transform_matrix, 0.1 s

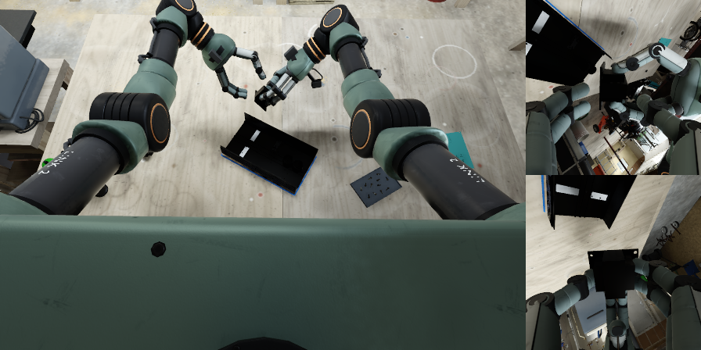R 579 -6 247, -29 71 -64, -91 0 41, 36, tips 0 -25 144, 12 27 146, -12 27 146. L 590 38 274, -29 -70 -66, 28 -72 64, 53, tips 0 36 145, 12 -35 146, -12 -34 146. Base. Camera 113 1 830, 36 0 -93, 1 -100 0
right matrix: -0.287 -0.912 -0.292 0.579 -0.708 -0.004 0.707 -0.006 -0.646 0.410 -0.644 0.247; gripper: 0.036; thumb: 0.000 -0.025 0.144; index: 0.012 0.027 0.146; middle: -0.012 0.027 0.146
left matrix: 0.915 0.282 -0.289 0.590 0.000 -0.716 -0.698 0.038 -0.403 0.639 -0.655 0.274; gripper: 0.053; thumb: 0.000 0.036 0.145; index: 0.012 -0.035 0.146; middle: -0.012 -0.034 0.146
base: 0.000 0.000 0.000

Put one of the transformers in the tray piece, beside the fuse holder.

right matrix: -0.287 -0.912 -0.292 0.579 -0.707 -0.004 0.707 -0.006 -0.646 0.410 -0.644 0.248; gripper: 0.021; thumb: 0.000 0.007 0.130; index: 0.012 0.001 0.137; middle: -0.012 0.001 0.137
left matrix: 0.914 0.282 -0.291 0.591 -0.002 -0.716 -0.698 0.044 -0.405 0.639 -0.654 0.279; gripper: 0.054; middle: -0.012 -0.035 0.146
